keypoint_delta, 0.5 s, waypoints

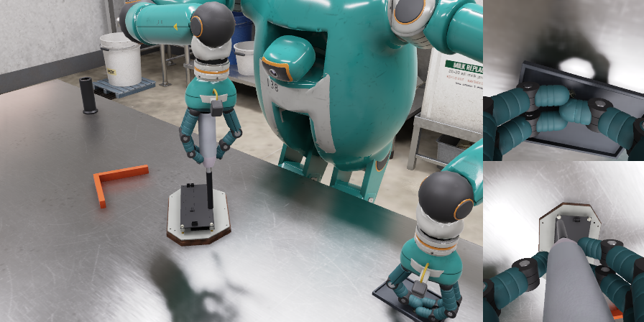R -63 417 821, -7 100 -1, -97 -6 -23, 18, tips 0 -18 143, 12 20 145, -12 16 145. L 289 605 611, 3 100 9, -83 -2 56, 0, tips 0 6 128, 12 -4 129, -12 -4 129. Base. Camera 608, 0 47 88, 100 1 0

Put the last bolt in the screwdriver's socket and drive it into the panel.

R500499500486500497514502504t500526486i500473487m500483493 L501501500t500499500i500501500m500501500
